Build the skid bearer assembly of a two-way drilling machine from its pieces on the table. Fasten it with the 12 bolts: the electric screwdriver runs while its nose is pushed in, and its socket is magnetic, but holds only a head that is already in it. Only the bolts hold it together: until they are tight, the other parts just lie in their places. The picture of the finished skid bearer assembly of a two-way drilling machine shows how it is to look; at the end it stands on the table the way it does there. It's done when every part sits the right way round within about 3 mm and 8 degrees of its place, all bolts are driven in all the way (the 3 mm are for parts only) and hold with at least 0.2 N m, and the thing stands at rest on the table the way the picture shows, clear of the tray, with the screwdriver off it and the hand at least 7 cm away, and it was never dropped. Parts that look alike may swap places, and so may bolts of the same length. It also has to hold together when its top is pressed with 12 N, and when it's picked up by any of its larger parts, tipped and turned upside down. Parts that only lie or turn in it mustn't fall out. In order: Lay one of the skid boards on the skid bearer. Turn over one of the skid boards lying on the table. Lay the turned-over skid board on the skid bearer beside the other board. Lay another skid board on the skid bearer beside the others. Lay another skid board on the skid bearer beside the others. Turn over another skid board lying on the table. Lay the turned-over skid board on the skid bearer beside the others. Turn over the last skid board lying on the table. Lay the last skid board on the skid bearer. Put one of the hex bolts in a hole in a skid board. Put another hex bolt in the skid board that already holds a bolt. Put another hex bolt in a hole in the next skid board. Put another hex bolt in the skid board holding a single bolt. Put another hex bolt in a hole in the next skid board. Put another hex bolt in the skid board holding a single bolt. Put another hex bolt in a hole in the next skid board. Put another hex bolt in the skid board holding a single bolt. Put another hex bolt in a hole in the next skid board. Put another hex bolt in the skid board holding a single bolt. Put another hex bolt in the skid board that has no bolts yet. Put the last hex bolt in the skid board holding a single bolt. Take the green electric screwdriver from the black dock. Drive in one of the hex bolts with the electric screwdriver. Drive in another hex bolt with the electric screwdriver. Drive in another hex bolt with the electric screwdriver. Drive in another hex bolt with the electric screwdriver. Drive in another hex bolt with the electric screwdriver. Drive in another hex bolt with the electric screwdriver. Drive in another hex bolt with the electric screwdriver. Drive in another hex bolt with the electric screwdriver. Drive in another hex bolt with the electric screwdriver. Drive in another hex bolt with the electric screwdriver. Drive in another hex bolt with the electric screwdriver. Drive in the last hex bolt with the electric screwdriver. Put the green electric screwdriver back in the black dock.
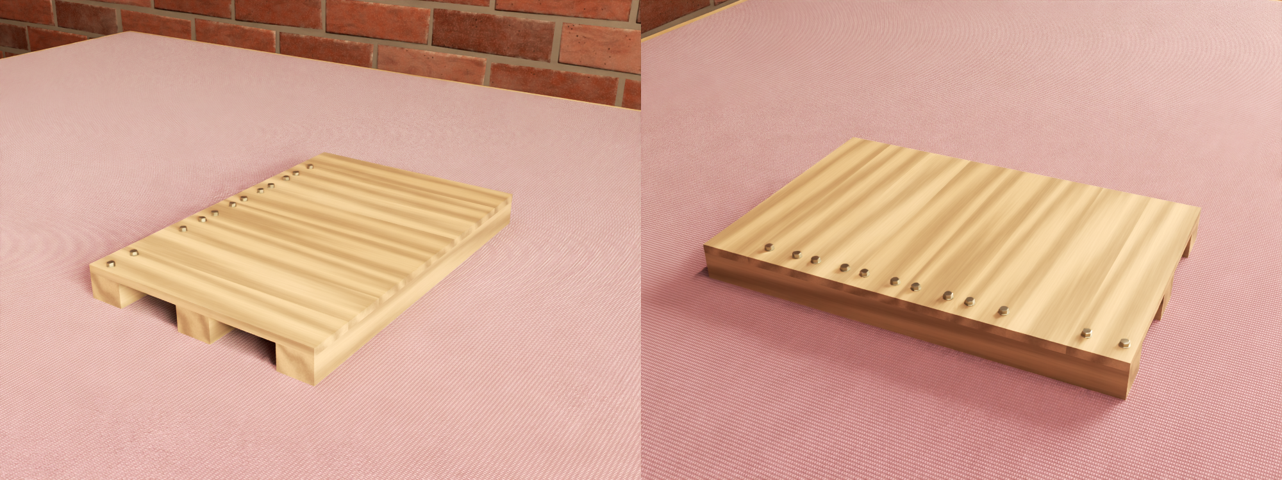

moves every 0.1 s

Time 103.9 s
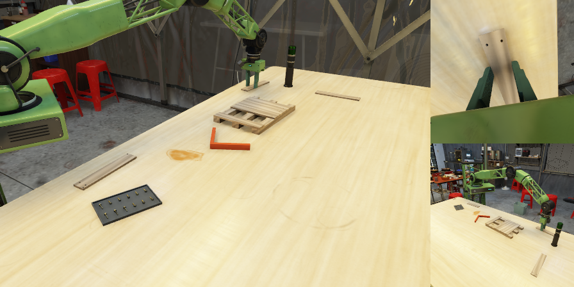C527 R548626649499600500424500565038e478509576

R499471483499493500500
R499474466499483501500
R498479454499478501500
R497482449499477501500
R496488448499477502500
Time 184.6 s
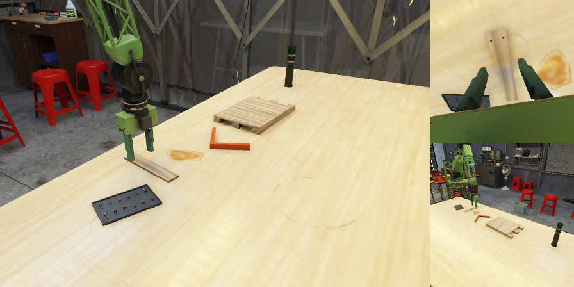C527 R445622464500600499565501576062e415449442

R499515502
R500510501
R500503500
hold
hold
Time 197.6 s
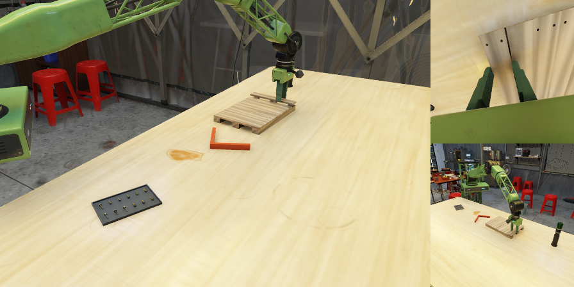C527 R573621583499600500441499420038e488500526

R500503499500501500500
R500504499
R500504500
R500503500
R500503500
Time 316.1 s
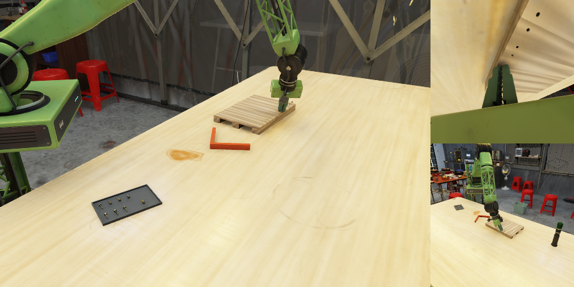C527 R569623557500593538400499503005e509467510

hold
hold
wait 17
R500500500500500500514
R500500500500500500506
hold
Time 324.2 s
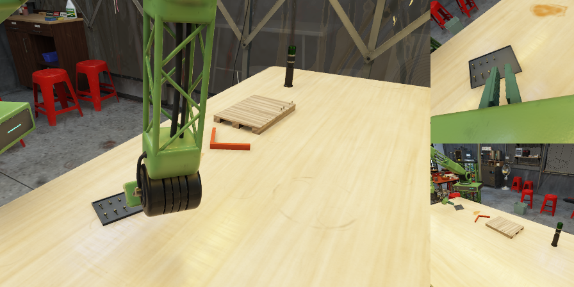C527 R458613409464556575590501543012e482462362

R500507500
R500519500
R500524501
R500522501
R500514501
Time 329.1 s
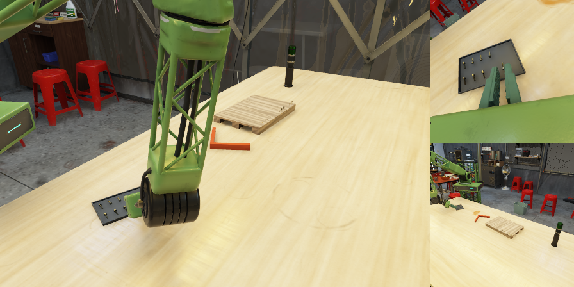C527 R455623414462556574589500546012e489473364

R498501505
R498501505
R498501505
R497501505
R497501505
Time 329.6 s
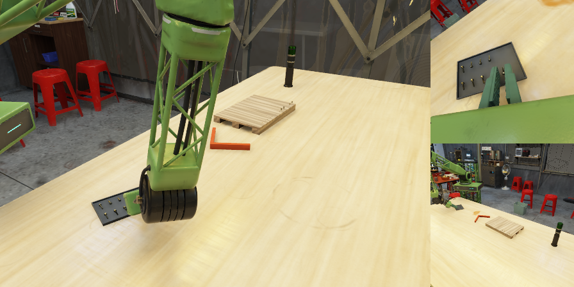C527 R454624417462556574589500546012e490474367

R498502504
R499504502
R500504500
R500504500
R500503501
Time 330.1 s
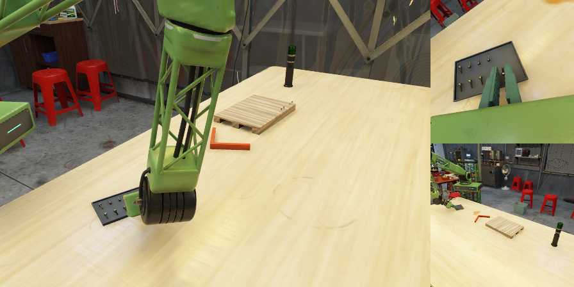C527 R454626418462556574589501546012e491476367

R500504500
R500503500
R500500500
hold
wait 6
R500501500500500500488
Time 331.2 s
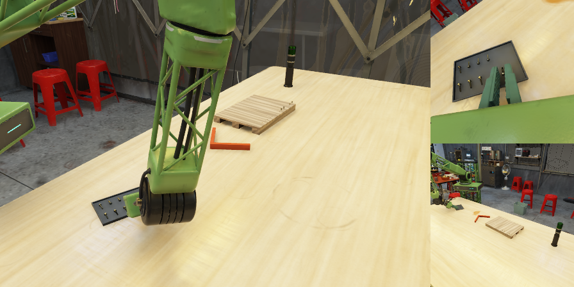C527 R454626418462556574589500546012e492476367

hold
hold
R500500500
hold
hold
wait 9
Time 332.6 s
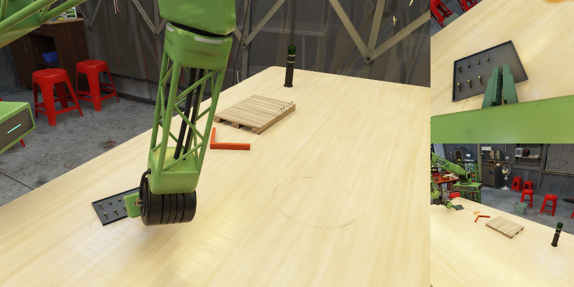C527 R454626418462556574589500546006e492477367

R500497500
R502487501500499499500
R506478502500497496500
R517477506500491488500
R528480510501485481500
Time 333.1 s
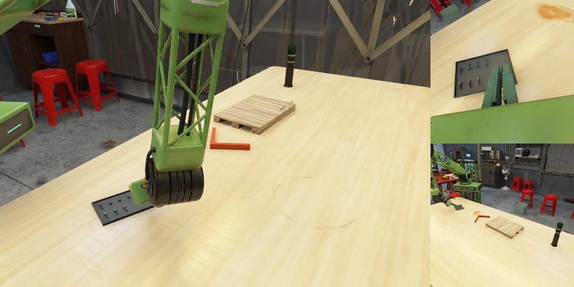C527 R457619419462559572586493551006e488466372

R534482513501482477500
R537483513501482476500
R539486514501481476500
R540490515502480477500
R541495516502480477500
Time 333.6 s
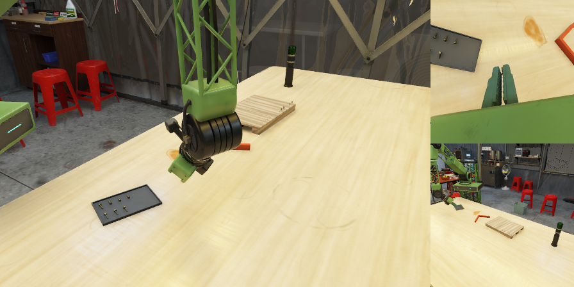C527 R480611426468574559548458577006e481451390

R542498516502480478500
R543500516501479478500
R544501516501479478500
R545501517501479479500
R546502517501478479500
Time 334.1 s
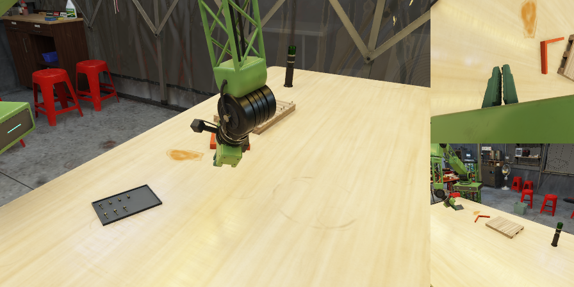C527 R504611435478583550495447585006e480448403

R547503518500478479500
R547502517500478479500
R547501518500478479500
R548501518500477480500
R548502518499477480500
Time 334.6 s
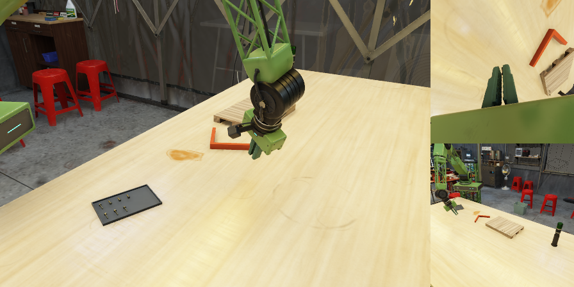C527 R529612444490590543442459571006e482451414

R548503517498478480500
R548503518498478480500
R548504518497478481500
R544506516497480483500
R539506515497482485500
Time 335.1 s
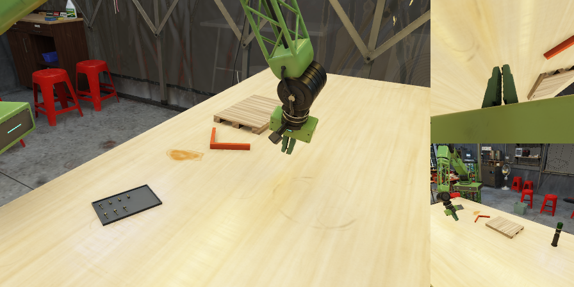C527 R554614454504592538410487542006e486458422

R533504512498485487500
R526503509498489490500
R514502505499494494500
hold
hold
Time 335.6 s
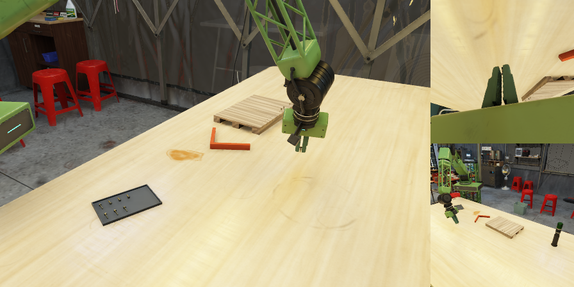C527 R563615457510592537404499529006e488463426

hold
hold
B503506506
B509518516
B516531528
B523542538
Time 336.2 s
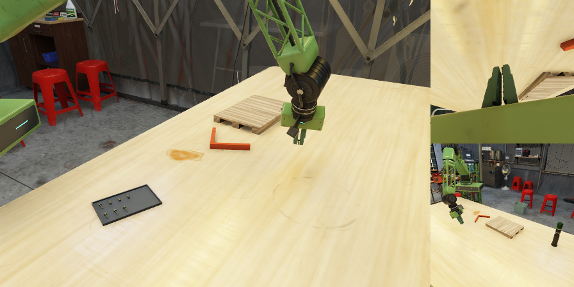C527 R565615474509592538403499524006e491463439

B527548545
B530551548
R500500500 B532548547
B531542542
B525534535
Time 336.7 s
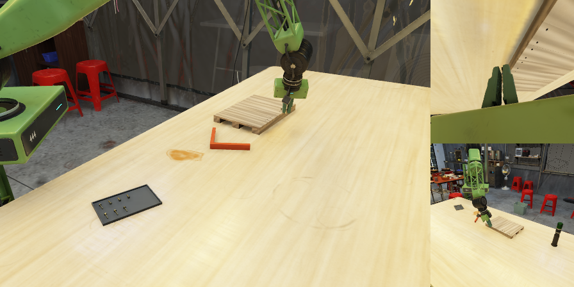C527 R568615538502592538400499508006e501463492

B518523525
B510511512
hold
hold
hold
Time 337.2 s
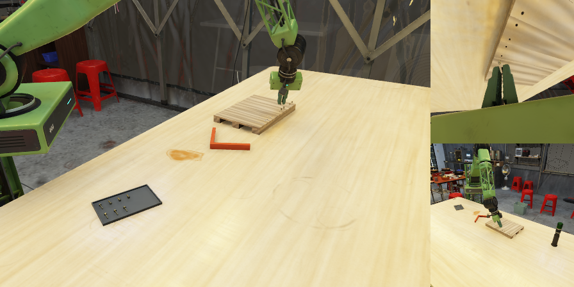C527 R567615555501592538400499503006e502463505

hold
hold
hold
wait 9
R500501500
R499503499
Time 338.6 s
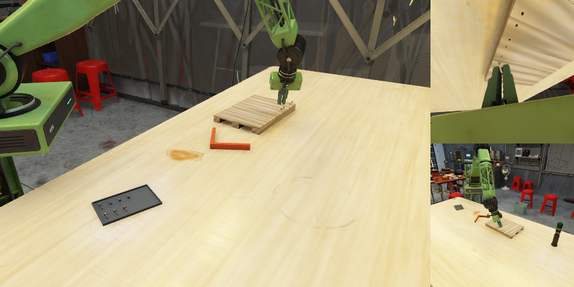C527 R567615555500592538400499503006e502463505

R499505498
R499506498
R499506498
R499506498
R499505498
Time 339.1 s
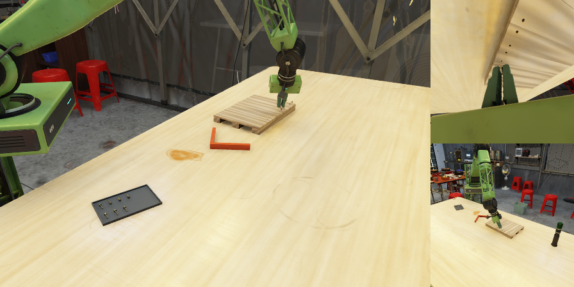C527 R567618554500592538400499503006e504464505

R499506499
R499506499
R500506499
R500504500
R500503501
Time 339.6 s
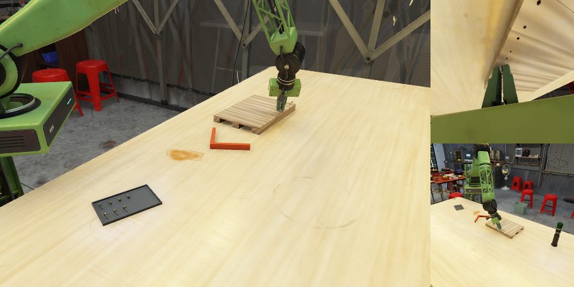C527 R566621554500592538400499503006e505466505

hold
R501501500
hold
R501501500
hold
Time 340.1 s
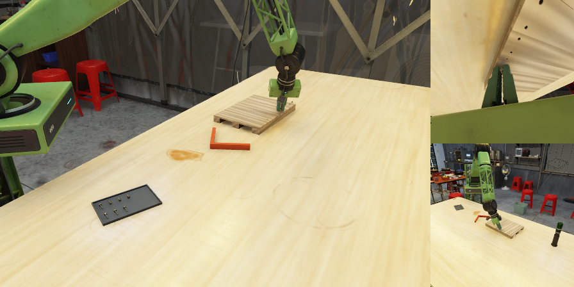C527 R566621554500592538400499503006e505467506

R500501501
hold
R500501500
hold
R500502500
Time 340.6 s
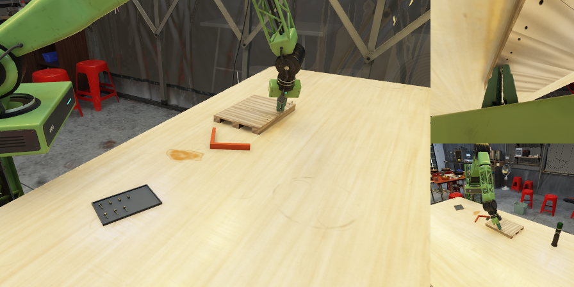C527 R566622554500592538400499503006e505467506

hold
R500501500
hold
R500501500
R500502500
R500503500
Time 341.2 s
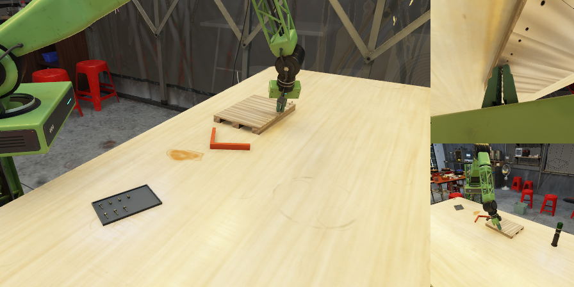C527 R566623554500592538400499503006e505468506

R500504500
R500504500
R500504500
hold
R500500500
hold
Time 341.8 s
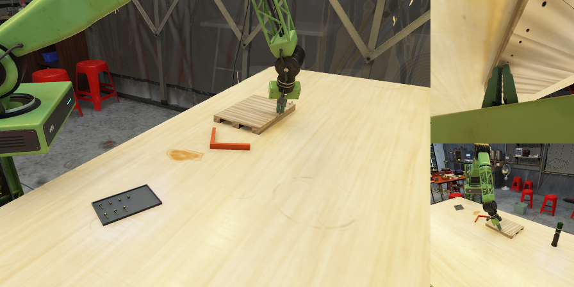C527 R566623554500592538400499503006e505468506

hold
hold
hold
hold
hold
hold
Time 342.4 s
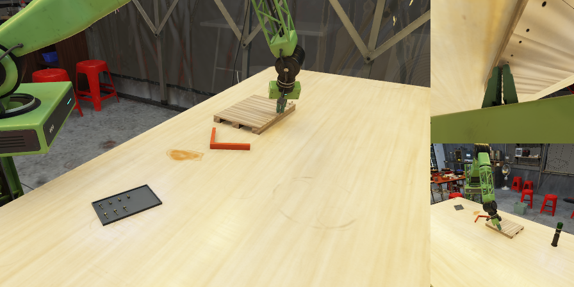C527 R566623554501592538400499503006e505468506

hold
R500500500500500500514
R500500500500500500506
hold
hold
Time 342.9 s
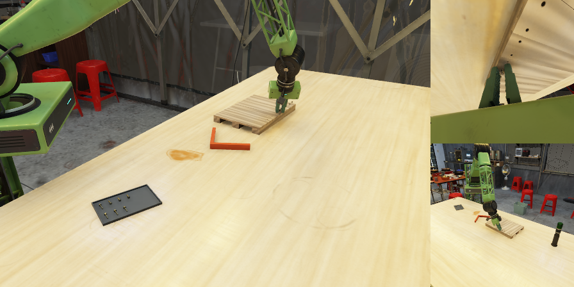C527 R566623554501592538400499503012e505468506

hold
hold
hold
R500500500
R500497500
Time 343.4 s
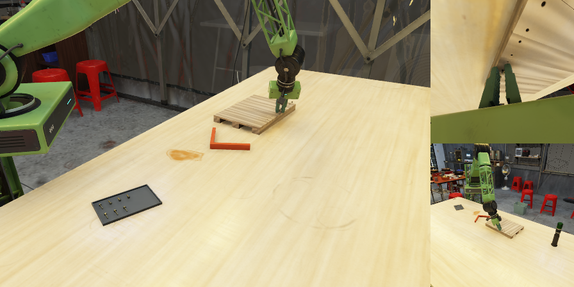C527 R566623554500592538400499503012e505468506

R498487499500501501500
R495478495500503503500
R484479483500512508500
R473487471500520515500
R468491465500524519500
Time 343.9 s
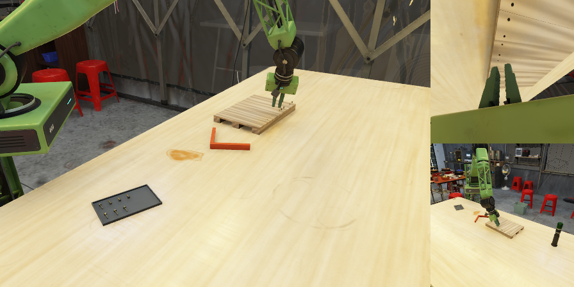C527 R560615547496592539403487520012e502459501

R467494464500525519500
R466496465499525519500
R466497465499524520500
R468499465498524521500
R468499465497524521500
